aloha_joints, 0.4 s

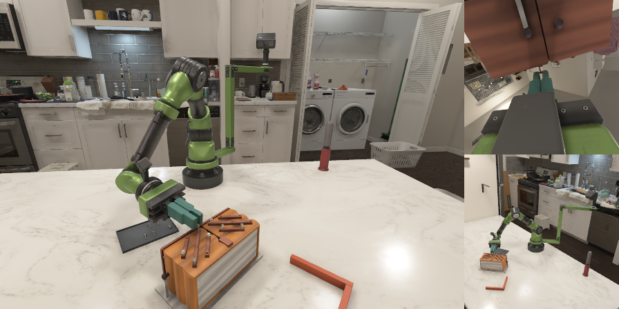R joints 45 44 -33 117 71 117 -6, 325 -337 136, 99 7 -15, -6 100 7, 6. Camera 634 -599 417, -59 74 -33, 78 62 0
[0.788, 0.773, -0.567, 2.037, 1.236, 2.036, -0.099, 0.06]

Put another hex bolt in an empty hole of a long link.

[0.790, 0.781, -0.563, 2.036, 1.239, 2.037, -0.106, 0.00]
